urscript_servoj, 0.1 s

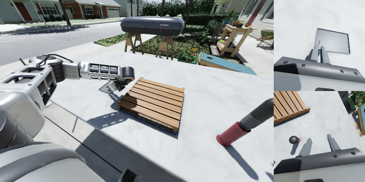R joints 97 61 -61 107 -90 87 -29, 490 -245 301, 56 26 -79, 82 -31 48, 52. L joints 83 55 -99 102 -128 108 134, 444 404 33, 3 69 -72, 100 -4 0, 9. Torso joints 284. Base. Head 28 40. Camera 115 40 407, 68 36 -64, 47 -88 0
servoj([1.6875, 1.0680, -1.0589, 1.8646, -1.5765, 1.5181, -0.5139]) # right
rq_move(134) # right
servoj([1.4555, 0.9545, -1.7329, 1.7724, -2.2289, 1.8914, 2.3446]) # left
rq_move(235) # left
set_torso([0.284])
set_base([0.000, 0.000, 0.0000])
set_head([0.4887, 0.6999])

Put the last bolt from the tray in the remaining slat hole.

servoj([1.4439, 0.9618, -1.7259, 1.7114, -2.2186, 1.8846, 2.3507]) # left
rq_move(233) # left
set_base([0.000, 0.000, 0.0001])
set_head([0.4865, 0.6998])
